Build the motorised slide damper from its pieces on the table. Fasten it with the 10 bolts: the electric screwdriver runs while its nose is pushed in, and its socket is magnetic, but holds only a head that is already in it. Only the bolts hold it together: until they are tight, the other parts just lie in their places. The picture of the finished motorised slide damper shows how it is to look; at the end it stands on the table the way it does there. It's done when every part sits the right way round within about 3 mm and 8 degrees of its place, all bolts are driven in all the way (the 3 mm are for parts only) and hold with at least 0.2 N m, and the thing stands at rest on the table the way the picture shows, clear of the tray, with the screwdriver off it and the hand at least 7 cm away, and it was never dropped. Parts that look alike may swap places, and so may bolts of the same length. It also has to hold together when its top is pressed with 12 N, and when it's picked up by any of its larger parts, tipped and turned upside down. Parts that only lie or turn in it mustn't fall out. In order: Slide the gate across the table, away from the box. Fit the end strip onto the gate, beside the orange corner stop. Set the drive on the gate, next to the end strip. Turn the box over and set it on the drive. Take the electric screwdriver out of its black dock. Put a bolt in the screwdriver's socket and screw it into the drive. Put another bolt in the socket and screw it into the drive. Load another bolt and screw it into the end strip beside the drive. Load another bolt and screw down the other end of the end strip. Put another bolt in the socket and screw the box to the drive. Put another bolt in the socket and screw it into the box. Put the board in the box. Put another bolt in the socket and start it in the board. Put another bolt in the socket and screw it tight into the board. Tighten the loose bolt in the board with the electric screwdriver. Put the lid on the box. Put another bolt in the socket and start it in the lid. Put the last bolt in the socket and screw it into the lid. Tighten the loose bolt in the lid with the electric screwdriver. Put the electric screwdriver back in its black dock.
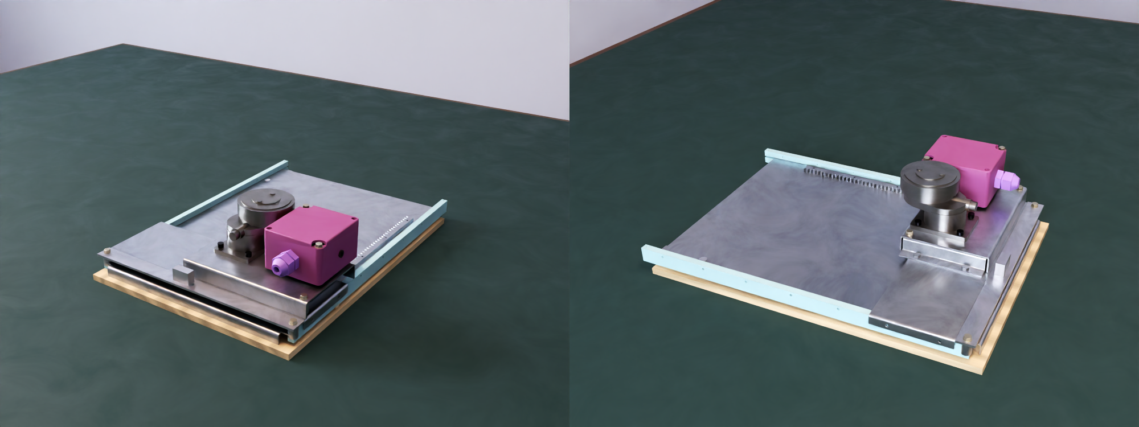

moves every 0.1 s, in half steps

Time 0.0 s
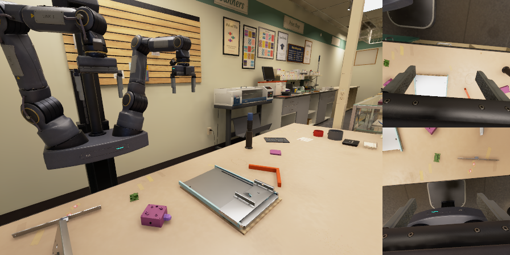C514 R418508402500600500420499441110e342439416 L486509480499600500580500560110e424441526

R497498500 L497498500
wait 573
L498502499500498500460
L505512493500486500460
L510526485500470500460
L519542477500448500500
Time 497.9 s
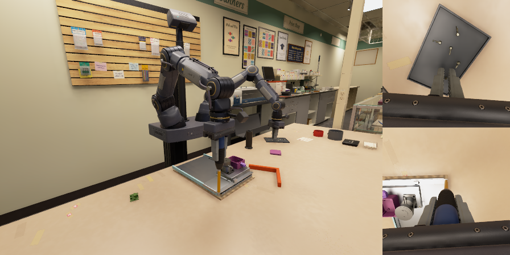C514 R516561389499600500426500433032e476471448 L639596539495600500521501402008e607481583

L493498495500470500500
L489496495500448500500
L487496493500430500500
L487496491500418500500
L485498490500416500500
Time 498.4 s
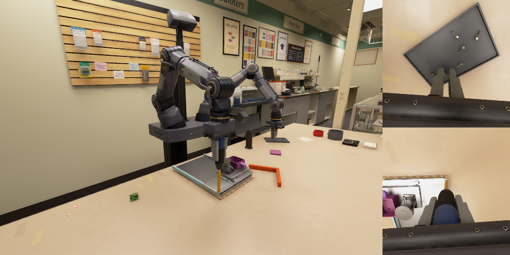C514 R516561389499600500426500433032e476471448 L636596537496600497570501428008e606478579

L484500491500418500500e495486477
L486502492500422500500
L489502492500440500500
L491502491501460498500
L493500495500478500500
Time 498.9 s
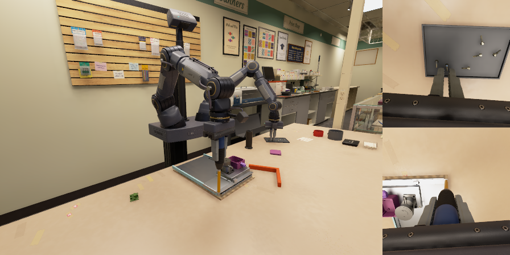C514 R516561389499600500426500433032e476471448 L634597535499600496597500475008e604475573

L496500499500492500500
hold
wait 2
L500498500
hold
hold
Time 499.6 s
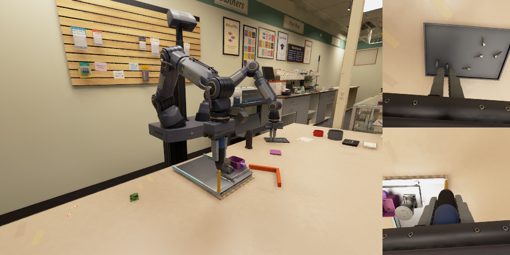C514 R516561389499600500426500433032e476471448 L634597535499600496597501477008e604475572

hold
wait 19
L497498500500498500500
L500502500500484500500
L503504500500468500500
L503506500500474500500
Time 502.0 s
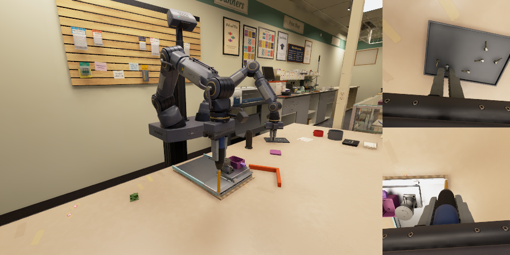C514 R516561389499600500426500433032e476471448 L634598535499600496600501491008e604475571

L500504500
L498504499
L498504499
L498504499
L499502502
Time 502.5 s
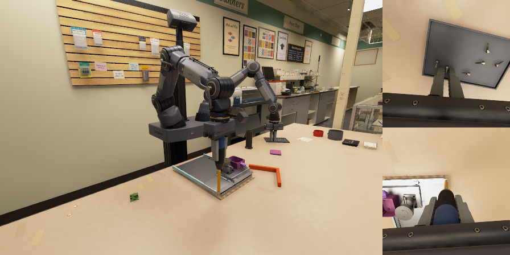C514 R516561389499600500426500433032e476471448 L634599535499600496600501492008e605476570

L499502502
L497502500
R497498500 L497498500
hold
hold
R499504502
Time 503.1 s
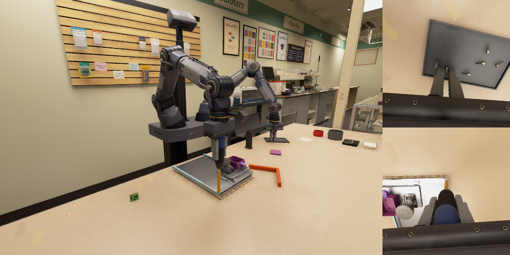C514 R516560389500600501426500433032e475471448 L634599535499600496600501492008e605476570

hold
hold
hold
hold
hold
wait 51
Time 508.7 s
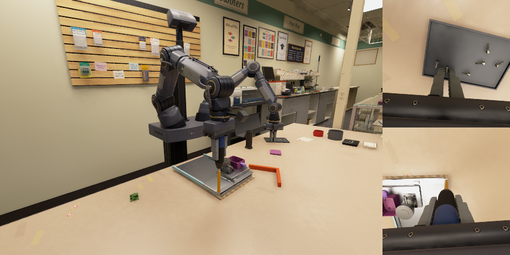C514 R516560389500600501426500433032e475470448 L634599535499600496600501492008e605476570

hold
hold
hold
hold
hold
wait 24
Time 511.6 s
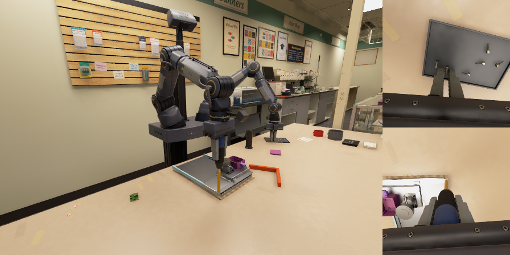C514 R516560389500600501426500433032e475470448 L634599535499600496600501492008e605476570

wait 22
L500498500500500500492
hold
hold
L497500500
hold
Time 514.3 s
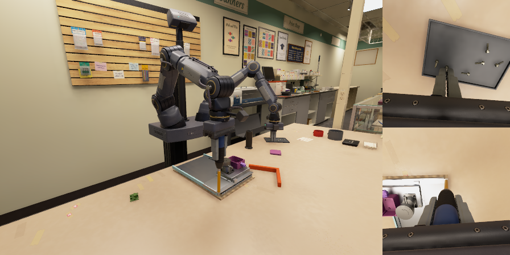C514 R516560389500600501426500433032e475470448 L634599535499600496600501492001e605476570

hold
L497498500500498500500
R499490502 L497484498
R497474500 L495468494501494498500
R500446503 L477454474506476499500
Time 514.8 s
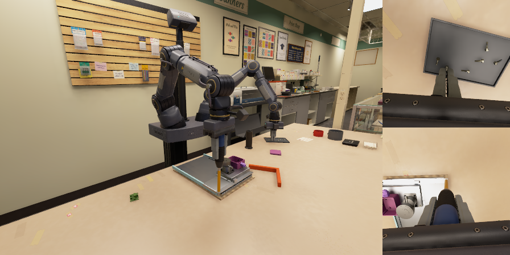C514 R516558389500600501426500433032e475470449 L634596534499600497600500494002e603473570

R507424507 L459448451510454503500
R517422517 L448452431518440506500
R525430530 L441462424521432508500
R537446551 L440474425525432510500
R550458568 L441482431527436514500
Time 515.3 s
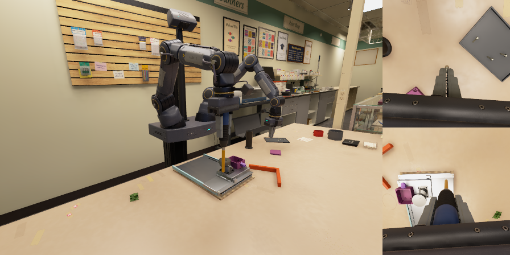C514 R521541395500600500426500433032e475462455 L621586518493599511589501545002e595467552

R560472577 L445490436528440520500
R563482580 L447494437525442523500
R562490579 L449498441523446526500
R562492579 L447498443521450530500
R563494577 L450498447518452533500
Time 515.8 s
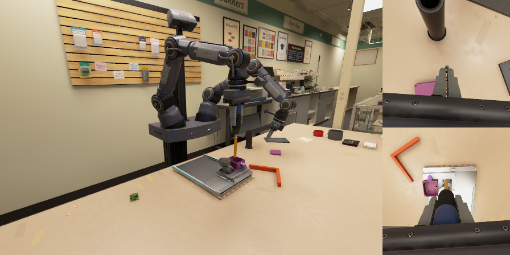C514 R538537415500600500426500433032e480457464 L607584501463590523556502583002e596478535

R563494577 L454496450517456534500
R567496582 L454496450513456537500
R566498584 L456496451510458537500
R568500588 L456492451508460537500
R566500587500500500500 L460492452508462537500
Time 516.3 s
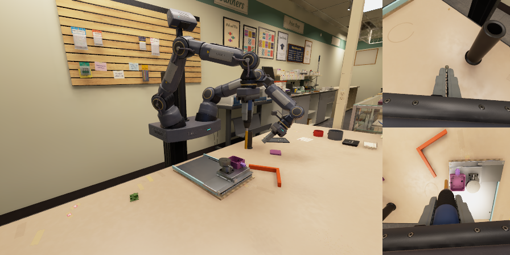C514 R556537436500600500426500433032e489456472 L596583488429570512520502598002e601493530

R564500583 L464494454503464537500
R566496584 L461498455499464539500
R563494580 L463496456498466538500
R563492577 L465494456498466538500
R562494569 L470492456496468537500
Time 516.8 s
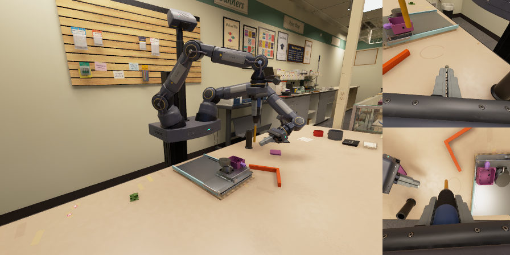C514 R573537457500600500426500433032e501459480 L587582475410541487487502599002e606506532

R556498560 L475492460496470534500
R544500549 L479492468497476528500
R529498535 L483494478499484519500
R513496519 L491496489499492509500
L495498497
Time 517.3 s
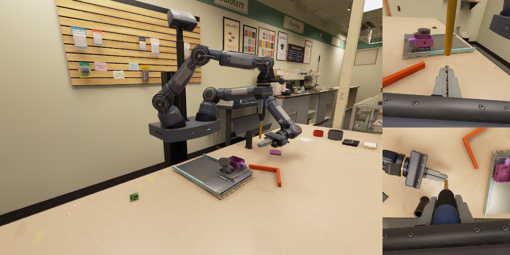C514 R584537468500600500426500433032e509463486 L583581468407521470469500595002e608514534

hold
hold
hold
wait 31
R497504500
R494520498
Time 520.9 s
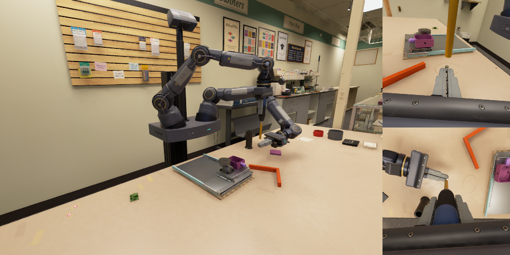C514 R584538468500600500426500433032e509463486 L583581468407521470469500595002e608514535

R492530497
R492524497
R493514500
R496506499
R496504499
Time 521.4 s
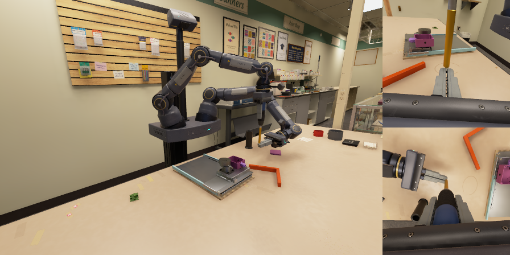C514 R583543467500600500426500433032e509464485 L583581468407522470469500595002e608514534

R496506499
R496508502 L497494500
R496508502
R496508502
R496510502
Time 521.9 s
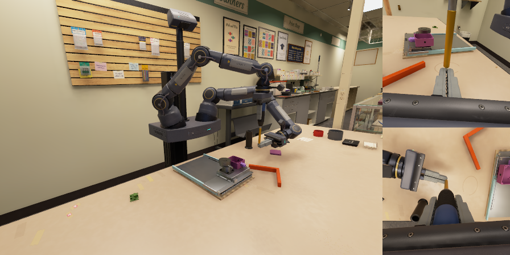C514 R583544468500600500426500433032e509464485 L583581468407522470469500595002e608514534

R496510502
hold
R497506500
hold
hold
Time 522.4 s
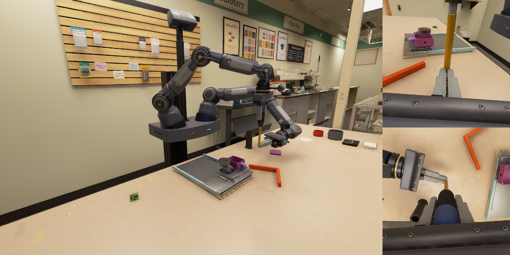C514 R583545468499600500426500433032e509464485 L583581468407522470469500595000e608514534

hold
hold
hold
hold
L497496500499500502514
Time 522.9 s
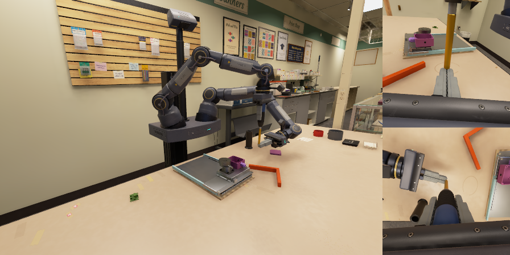C514 R583545467499600500426500433032e509464484 L583581468407522470469500595001e608514534

R496504502 L497496500499500502512
R496502502500500500500
R497500500
hold
R498500499
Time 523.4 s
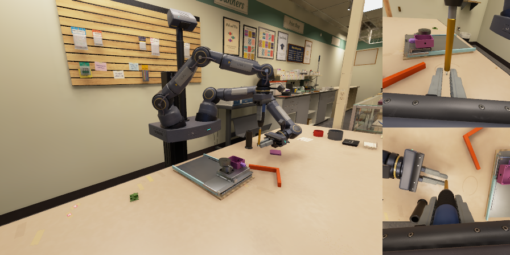C514 R583545468499600500426499433032e510464485 L583581468407521470469500595012e608514534

hold
hold
hold
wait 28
R497494500
R496486499
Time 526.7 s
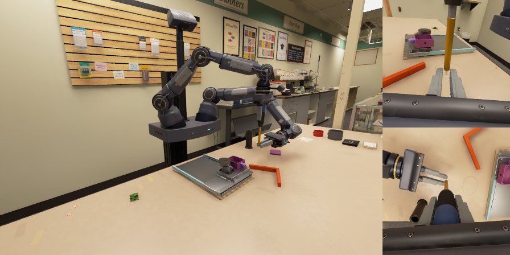C514 R583545467499600500426500433032e509464485 L583581468407521470469500595012e608514535

R493476500 L499498502501500498500
R481472492 L501498508501506496500
R468474480 L506500519500514490500
R451480465 L511506533500526483500
R441486455 L517508544502534477500
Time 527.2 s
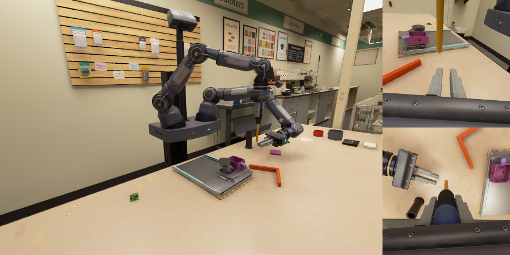C514 R577540464499600500426500433032e504460483 L584581472406527479478501598012e607513533

R433490450 L523508553501540474500
R433494450 L527508559501542474500
R431494448 L529510560500544473500
R432496451 L528510557498542472497
R432496454 L531508557494544471506
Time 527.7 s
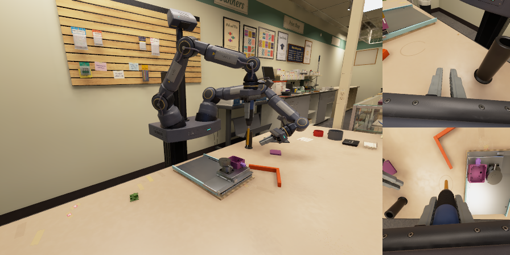C514 R560539450500600500426500433032e491454477 L592584486414549513516502599012e604508528

R432496451 L534508559492546470500
R434498448 L536508560489546470500
R438500449 L536508560488546472500
R440504453 L537508558485548472500
R443506457 L538506557484548474500
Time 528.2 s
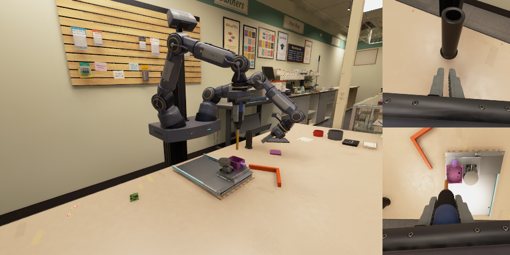C514 R544540437500600500426500433032e481451473 L602587501440571537555503584008e600495528

R451512465 L539506555481548474500
R464514472 L541506556477550477500e493442534
R479516485 L539506555474550479500
R491514496 L541506556472550480500
R496508502 L541504556471552482500
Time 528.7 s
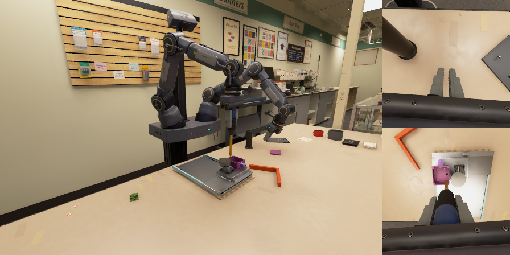C514 R536544431499600500426500433032e477451470 L613589516474589539586503551008e598479538

L543504557469552485500
R497498500 L542502555467552488500
L542502552464554492500
L540502551463556496500
L539506552464556499500
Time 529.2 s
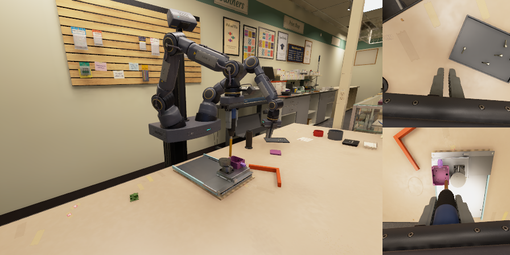C514 R536545431499600500426500433032e477452470 L624591530496599516600503504008e599469558

L533510546467550498500
L524514535474538499500
L512520521484524498500
L502526511
L498518503
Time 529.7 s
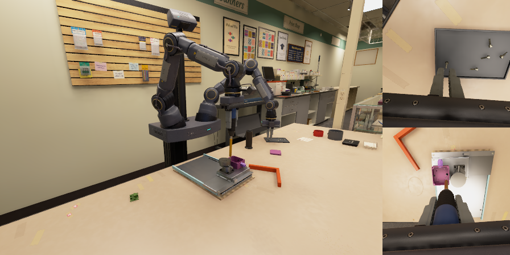C514 R536545431499600500426500433032e477452470 L629596538499600497596500473008e602472573

L498506503500500500500
hold
L497498500
hold
hold
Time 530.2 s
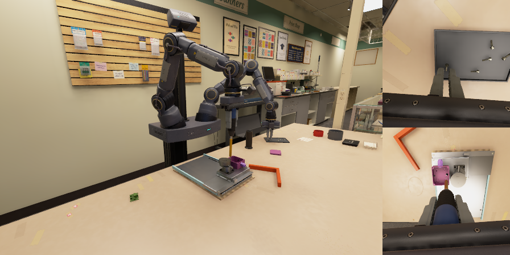C514 R536545431499600500426500433032e477452470 L630597538498600497596501473008e603472573

L497498500
hold
hold
hold
hold
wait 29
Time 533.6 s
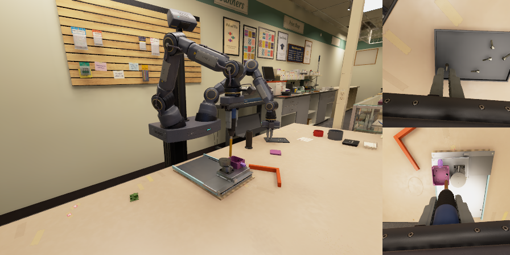C514 R536545431499600500426500433032e477452470 L629597538498600497596501473008e603472573

hold
hold
hold
hold
hold
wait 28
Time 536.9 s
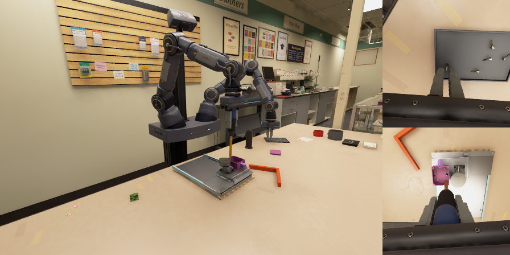C514 R536545431499600500426500433032e477452470 L629597538498600497596501473008e603472573

hold
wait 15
R499500502
R499512502 L497502500
R499526502 L499508502
R500530500 L499508502
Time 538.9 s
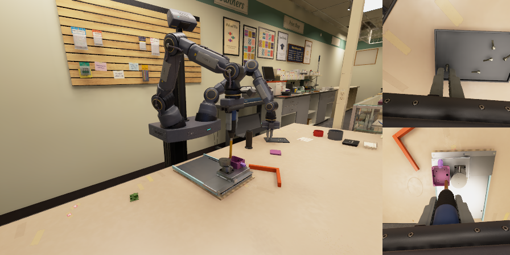C514 R536548431499600500426500433032e479453469 L629598538498600497596501473008e603473573

R500522500 L499504502
R499512502 L499502502
R499506502 L497502500
R499502502 L498502499
R497502500 L498502499
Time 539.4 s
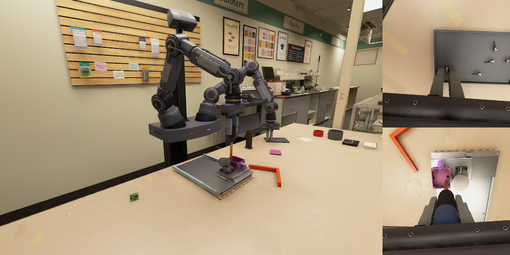C514 R537552431499600500426500433032e480454468 L629599538498600497596501473008e604474573

L499502502
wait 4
L497498500
hold
R496496502
hold
R498494503
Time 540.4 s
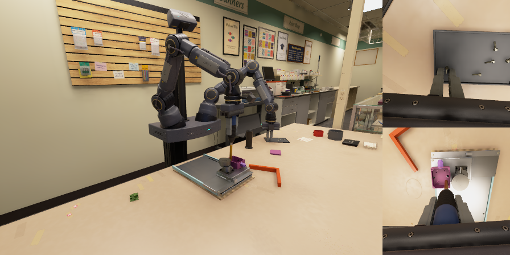C514 R537552431499600500426500433032e480454468 L629599538499600497596501473008e604474573

hold
hold
R497500500
hold
hold
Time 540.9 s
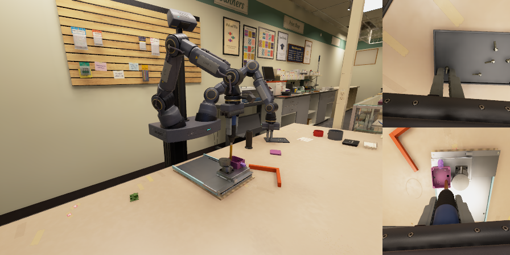C514 R537552431499600500426500433032e480454468 L629599538498600497596501473008e604474573

R498498499
hold
R497500500
hold
hold
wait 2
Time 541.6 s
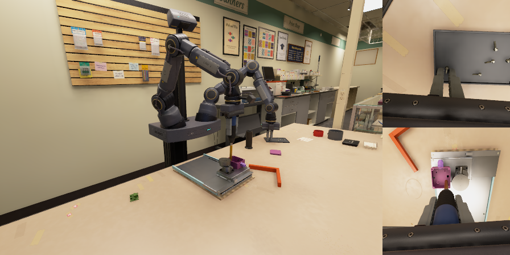C514 R537552431499600500426500433032e480454468 L629599538498600497596501473008e604474573

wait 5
R499498502
R499500502
hold
R497500500
R496500502
R496500502
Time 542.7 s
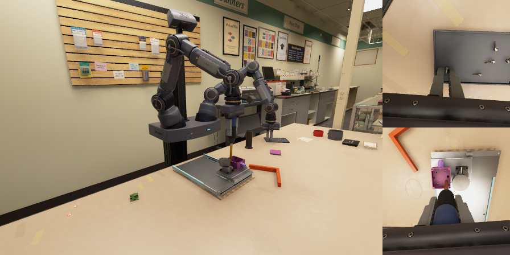C514 R537553431499600500426500433032e480454468 L629599538498600497596501473008e604474573

R499500502
hold
hold
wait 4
R497500500
R497506500
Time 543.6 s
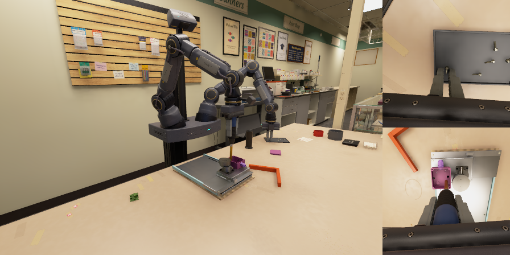C514 R537554431499600500426499433032e481454468 L629599538498600497596501473008e604474573

R496510502
R496512502
hold
R497508500
hold
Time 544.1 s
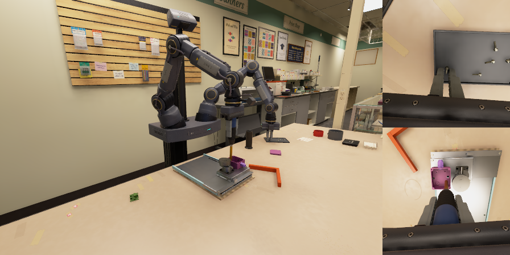C514 R537554431499600500426499433032e481454468 L629599538499600497596501473008e604474573

R497510500
hold
hold
hold
hold
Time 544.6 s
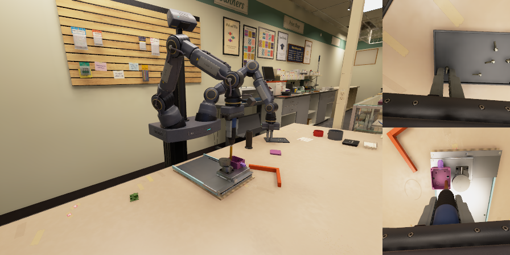C514 R537555431499600500426499433032e481455467 L629599538499600497596501473008e604474573

R496510502
hold
hold
hold
hold
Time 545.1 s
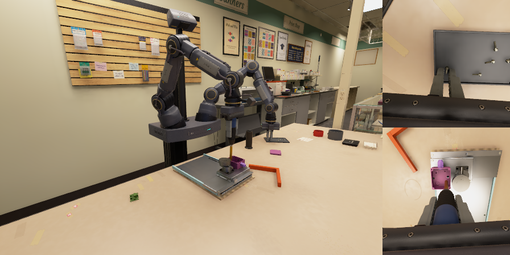C514 R537555431499600500426499433032e481455468 L629599538498600497596501473008e604474573

hold
hold
hold
hold
hold
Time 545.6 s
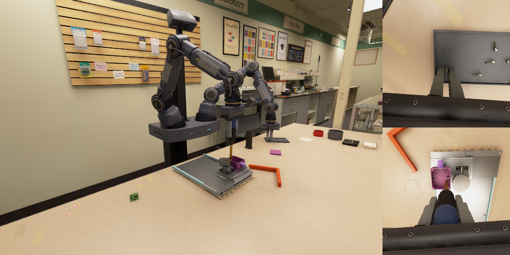C514 R537555431499600500426499433032e481455468 L629599538498600497596501473008e604474573

hold
hold
hold
hold
hold
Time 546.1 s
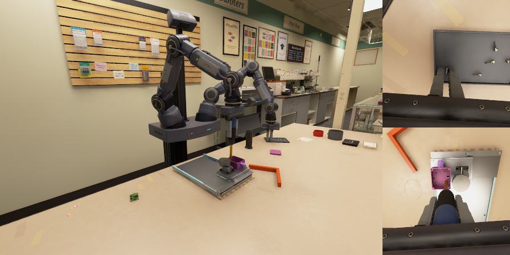C514 R537555431499600500426499433032e481455468 L629599538498600497596501473008e604474573

hold
hold
hold
hold
R499512502
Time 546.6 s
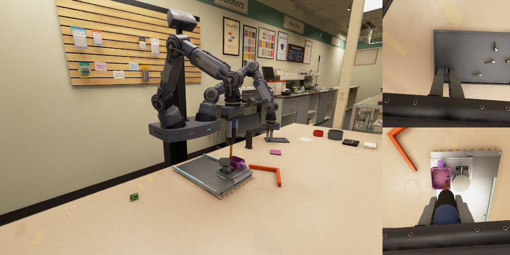C514 R537555431499600500426499433032e481455468 L629599538498600497596501473008e604474573

hold
R497510500
hold
hold
hold
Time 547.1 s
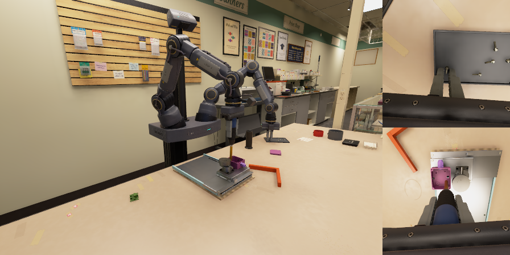C514 R537555431499600500426499433032e481455467 L629599538498600497596501473008e604474572

hold
hold
hold
hold
R496512502
